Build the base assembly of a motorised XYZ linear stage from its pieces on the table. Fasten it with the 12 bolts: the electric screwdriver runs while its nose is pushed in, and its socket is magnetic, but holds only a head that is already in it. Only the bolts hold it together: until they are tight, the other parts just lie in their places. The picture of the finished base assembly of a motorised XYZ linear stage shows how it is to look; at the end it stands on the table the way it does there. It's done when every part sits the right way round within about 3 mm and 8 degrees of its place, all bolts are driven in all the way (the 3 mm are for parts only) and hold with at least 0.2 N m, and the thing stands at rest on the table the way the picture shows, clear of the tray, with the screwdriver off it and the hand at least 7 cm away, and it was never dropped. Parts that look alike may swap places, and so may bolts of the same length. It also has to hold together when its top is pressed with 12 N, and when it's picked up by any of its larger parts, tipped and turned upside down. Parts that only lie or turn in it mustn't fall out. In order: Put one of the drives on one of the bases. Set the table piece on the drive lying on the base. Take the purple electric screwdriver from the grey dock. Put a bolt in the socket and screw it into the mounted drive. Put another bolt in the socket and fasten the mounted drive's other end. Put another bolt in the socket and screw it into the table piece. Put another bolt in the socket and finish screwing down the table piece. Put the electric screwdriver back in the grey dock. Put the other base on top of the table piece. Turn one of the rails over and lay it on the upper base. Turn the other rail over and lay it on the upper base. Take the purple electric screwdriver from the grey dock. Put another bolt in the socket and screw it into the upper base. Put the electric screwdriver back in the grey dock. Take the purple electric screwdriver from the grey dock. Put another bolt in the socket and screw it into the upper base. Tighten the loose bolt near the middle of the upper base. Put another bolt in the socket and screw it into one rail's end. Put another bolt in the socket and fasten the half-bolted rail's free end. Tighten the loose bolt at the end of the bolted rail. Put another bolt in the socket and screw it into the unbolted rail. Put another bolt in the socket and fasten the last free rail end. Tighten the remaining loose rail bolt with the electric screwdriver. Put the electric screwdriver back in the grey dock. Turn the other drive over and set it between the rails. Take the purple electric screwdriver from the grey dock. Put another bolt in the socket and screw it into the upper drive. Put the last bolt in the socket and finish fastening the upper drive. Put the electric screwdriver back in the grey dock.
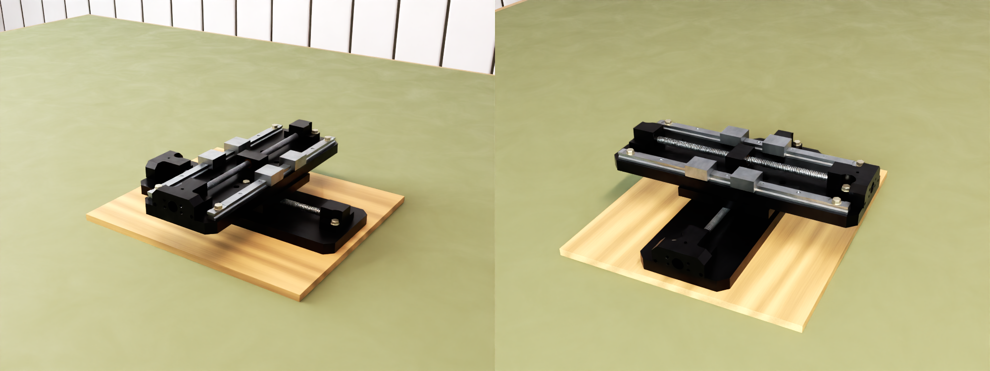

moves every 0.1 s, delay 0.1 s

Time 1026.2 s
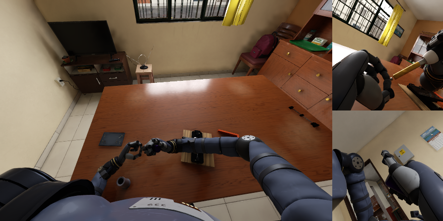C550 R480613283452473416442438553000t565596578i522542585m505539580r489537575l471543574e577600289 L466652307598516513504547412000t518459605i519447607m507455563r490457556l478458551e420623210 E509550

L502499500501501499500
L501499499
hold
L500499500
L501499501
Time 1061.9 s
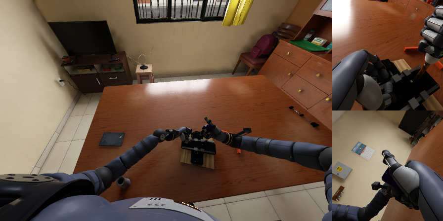C550 R541622315413477457457495590000t564597578i521535575m506530562r489528559l472540569e619578270 L538660326575557466459500409003t518466606i518440608m506457574r490460566l478461560e432630267 E509550

hold
hold
hold
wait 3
R499501499
R499503499
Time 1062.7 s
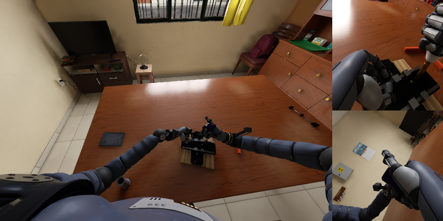C550 R541622315413476457457495590000t564597578i521535575m506530562r489528559l472540569e620578270 L538660326575557466459500409003t518466606i518440608m506457574r490460566l479461560e432630267 E509550

R499504499
R499504499
R499504499
hold
hold
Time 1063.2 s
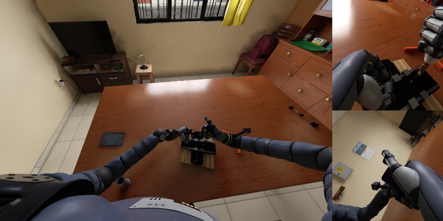C550 R541623315413477457457495590000t564597578i521535575m506530562r489528558l472540569e619579271 L538660326575557466459500409003t518466606i518440608m506457574r490460566l479461560e432630267 E509550

hold
R500503499
hold
hold
R500502500
Ll499500500
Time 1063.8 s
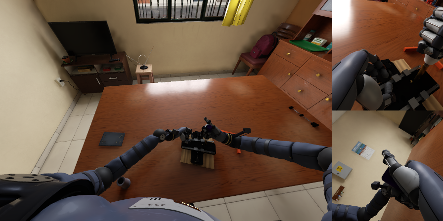C550 R541623315413478457457495590000t564597577i521535575m506530562r489528558l472540569e619579271 L538660326575557466459500409003t518466606i518440608m506457574r490460566l479461560e432630267 E509550

hold
Rr499502496
Rr499502496
Ri500499496 Ll501500500
R501503500
Rr500502496
R500503499
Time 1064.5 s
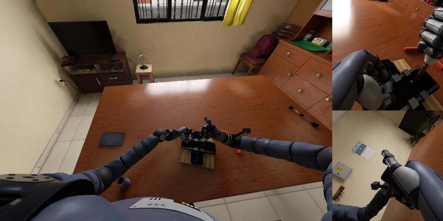C550 R541623315413477457457495590000t565597577i521535573m506531560r489528556l472539569e619579271 L538660326575557466459500409003t518466606i518440608m506457574r490460566l479461559e432630267 E509550

hold
Rr499502496
R501503500
hold
R501500500e498500503
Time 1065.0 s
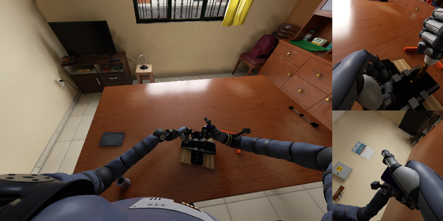C550 R541623315413477457457495590000t565597577i521535572m506531560r489528555l472539569e619579271 L538660326575557466459500409003t518466606i518440608m506457574r490460566l479461559e432630267 E509550

R502497500
R501497500i500500496
R501496500
R500497500500500501500
R500498500
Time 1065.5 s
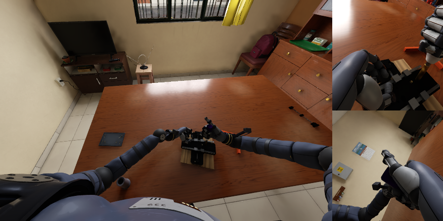C550 R541622315413476457457495590000t565597578i521535572m505531560r489528555l472539569e619578270 L538660326575557466459500409003t518466606i518440608m506457574r490460566l479461559e432630267 E509550

hold
hold
L500500500
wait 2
R499500499
R499503499
R498505500
R499504500
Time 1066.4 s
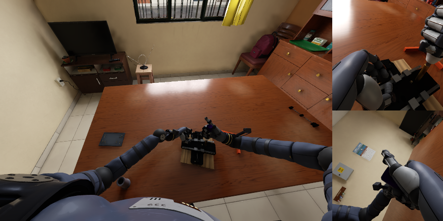C550 R541623315413476457457495590000t565597578i521535572m505531560r489528555l472539569e619579271 L538660326575557466459500409003t518466606i518440608m506457574r490460566l479461559e432630267 E509550

R499505499
hold
hold
Rl500499497
R502502500r500502496
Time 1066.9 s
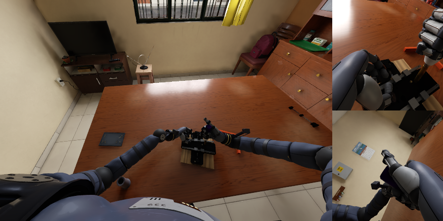C550 R541624315413477457457495590000t565597577i521535573m506531561r489527555l472540570e619579271 L538660326575557466459500409003t518466606i518440608m506457574r490460566l479461559e432630267 E509550

hold
Rr500501497
Ri500500496r500501497
R501502500
Rm500502498
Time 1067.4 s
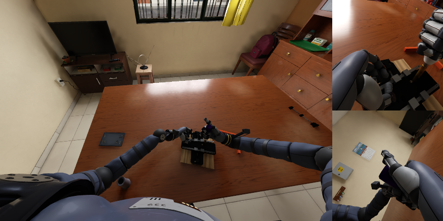C550 R541624315413476457457495590000t565596578i521535571m506531559r489528552l472539569e618580271 L538660326575557466459500409003t518466606i518440608m506457574r490460566l479461559e432630267 E509550

Ri500500496
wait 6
R501503501
hold
hold
R502502500
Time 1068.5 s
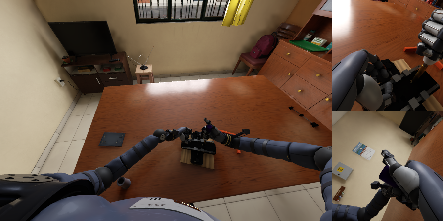C550 R541624315413476457457495590000t565597578i521534570m506531559r489528552l472539568e618580271 L538660326575557466459500409003t518466606i518440608m506457574r490460566l479461559e432630267 E509550

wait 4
R501503500
R502502500
R502499501
R503497501
R503496501
hold
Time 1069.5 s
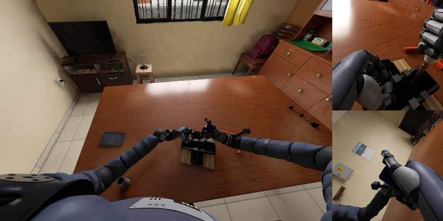C550 R541624315413476457457495590000t565597578i521534570m506531559r489528552l472539568e619579271 L538660326575557466459500409003t518466606i518440608m506457574r490460566l479461559e432630267 E509550

R500497500i500500496
hold
hold
hold
hold
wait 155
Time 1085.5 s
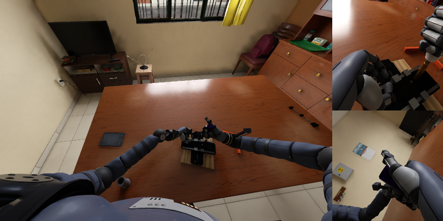C550 R542623315413476457457495590000t565597578i521534570m506531558r489528552l472539568e619579271 L538660326575557466459500409003t518466606i518440608m506457574r490460566l479461559e432630267 E509550

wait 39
R500498500 L500499500
R500492500 L500495500
R499485500 L499491500
R499481499 L499490499
R500481499 L499490499
R500482500 L499489500
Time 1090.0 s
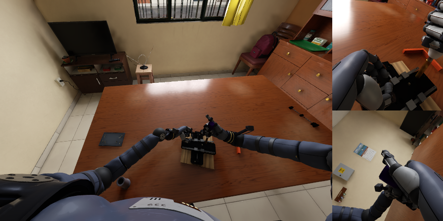C550 R541617315413476457457495590000t565597578i521534570m506531558r489528552l472539568e621576269 L538657326575557466459500409003t518466606i518440608m506457574r490460566l479461559e432630267 E509550

R500483500 L499491500
R500490500 L500495500
hold
hold
hold
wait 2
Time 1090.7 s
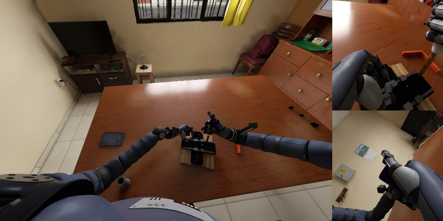C550 R542611315413476457457495590000t565597578i521534570m506531558r489528552l472539568e623572267 L538654326575557466459500409003t518466606i518440608m506457574r490460566l479461559e431629267 E509550

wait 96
R499499500 L499499500500499500500 B497500503
R496499501501499499500 L496499501 B487500513
R489498503501497499500 L489499502500497500500 B473499527
R481497504501495500500e489501518 L480499502501495500500 B459499540
R476497504501495500500 L475498502501495499500 B449498549
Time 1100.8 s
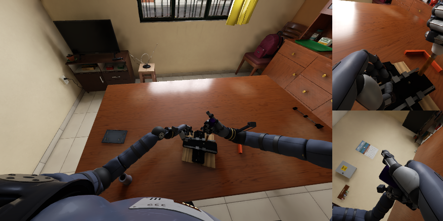C550 R539612316414476455455495589000t565597578i521534570m506531558r489528552l472539568e621572267 L535654326575557468461499408003t518466606i518440608m506457574r490460566l479461559e429629264 E509550

R478498504500495499500 L477498503500495499500 B442497557
R484498505500496499500 L483499504500496500500 B439497560
R491500503 L491500502500497500500 B440497558
R499500500 L499499500500499500500 B445497553
R505500498500501500500 L504500499500501500500 B453498546
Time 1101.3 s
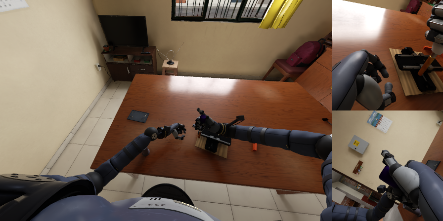C550 R531611319418476449448495585000t565597578i521534570m506531558r489528552l472539568e617573277 L527653330578557474469500405003t518466606i518440608m506457574r490460566l479461559e425629262 E509550

R511500498500502500500 L511501499500503500500 B463498534
R517501497500504500500 L518502497500504500500 B477499522
R521501495500505499500 L523501496500505501500 B491499508
R523501494500506499500 L524501496500505501500
R519501495500505500500 L519501497499505500500
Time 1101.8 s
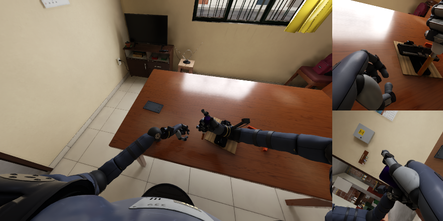C550 R537611318415477453453495588000t565597578i521534570m506531558r489528552l472539568e621572273 L533653328577557470464500407003t518466606i518440608m506457574r490460566l479461559e429630266 E509550

R509500496 L510500497
R501498496 L502499497
hold
hold
L501500500
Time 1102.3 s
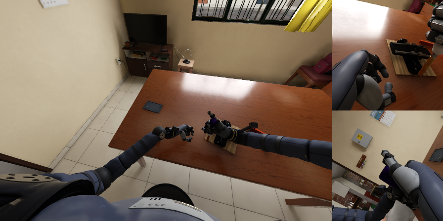C550 R542611315413476457457495590000t565597578i521534570m506531558r489528552l472539568e624571268 L538653326575557467460500409003t518466606i518440608m506457574r490460566l479461559e432630267 E509550

hold
hold
B500500500
hold
hold
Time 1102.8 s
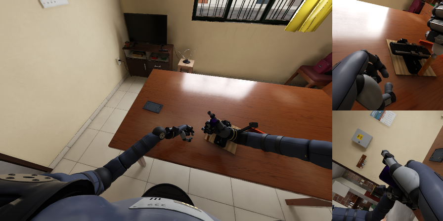C550 R542611315413476457457495590000t565597578i521534570m506531558r489528552l472539568e624571268 L538653326575557467460500408003t518466606i518440608m506457574r490460566l479461559e432630267 E509550

hold
hold
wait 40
L495496501
L482486504
L468479508
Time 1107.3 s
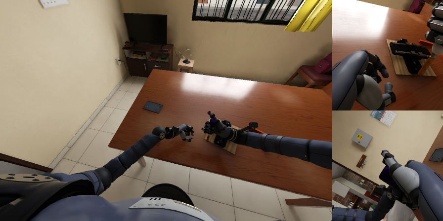C550 R542611315413476457457495590000t565597578i521534570m506531558r489528552l472539568e624571267 L537653326575557467460500408003t518466606i518440608m506457574r490460566l479461559e431629267 E509550

L457481510
L452486510
L450489510
L450491510
L449495511
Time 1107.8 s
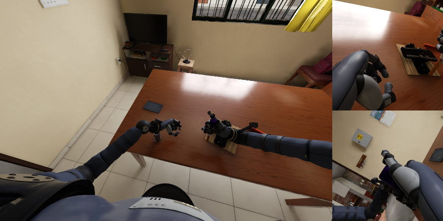C550 R542611315413476457457495590000t565597578i521534570m506531558r489528552l472539568e624571267 L515644331575557467460500408003t518466606i518440608m506457574r490460566l479461559e413624267 E509550

L447497511
L446499512
L446500512
L447501512
L448504511
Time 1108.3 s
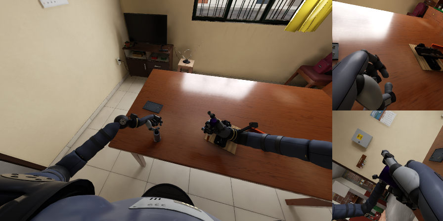C550 R542611315413476457457495590000t565597578i521534570m506531558r489528552l472539568e624571267 L487642337575557467460500408003t518466606i518440608m506457574r490460566l479461559e395615265 E509550

L449505512
L451506512
L456506511
L463505508
L474503504
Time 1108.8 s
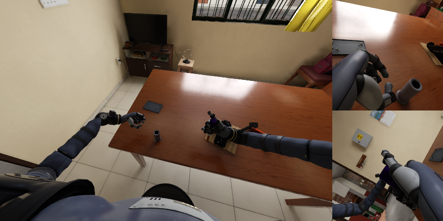C550 R542611315413476457457495590000t565597578i521534570m506531558r489528552l472539568e624571267 L460645343575557467460500408003t518466606i518440608m506457574r490460566l479461559e389610262 E509550

L485502502
hold
L499500500
hold
hold
hold
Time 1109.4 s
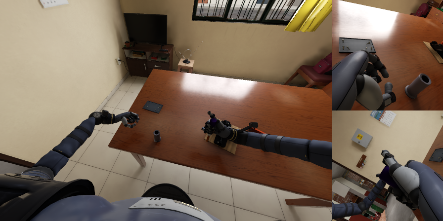C550 R542611315413476457457495590000t565597578i521534570m506531558r489528552l472539568e624571267 L452646344575557467460500408003t518466606i518440608m506457574r490460566l479461559e387609262 E509550

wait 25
R500496500
R499481499
R499466499
R499460499
R500461500
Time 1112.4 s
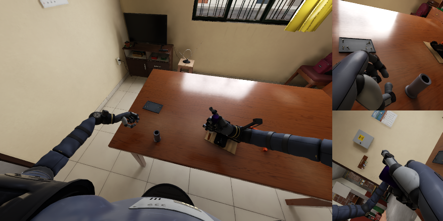C550 R541601315413476457457495590000t565597578i521534570m506531558r489528552l472539568e626567265 L452646344575557467460500408003t518466606i518440608m506457574r490460566l479461559e387609262 E509550

R500462501
R500465502
R500479501
R500493500
R500499500
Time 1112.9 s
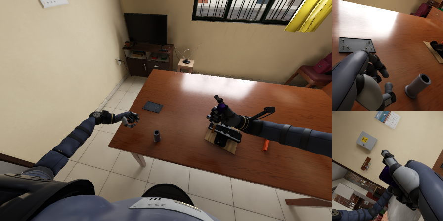C550 R541586316413477457457495590000t565597578i521534570m506531558r489528552l472539568e630559260 L452646344575557467460500408003t518466606i518440608m506457574r490460566l479461559e387609262 E509550

hold
hold
hold
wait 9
R498501499
R488506496500499499500e497501508
